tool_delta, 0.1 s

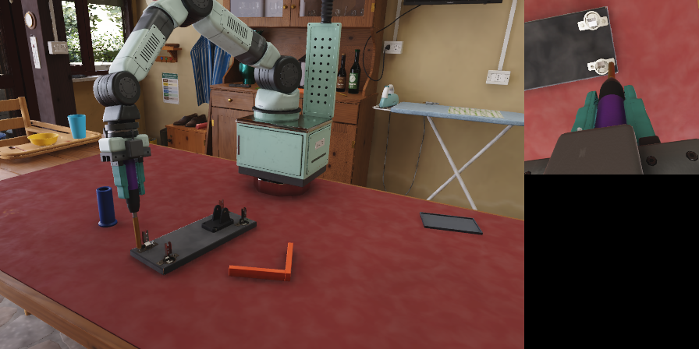R -285 325 801, 11 98 -18, -63 -7 -77, 30. Camera 1240, 1 33 94, 100 -2 0

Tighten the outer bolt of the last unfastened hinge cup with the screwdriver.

R499499501500500500471
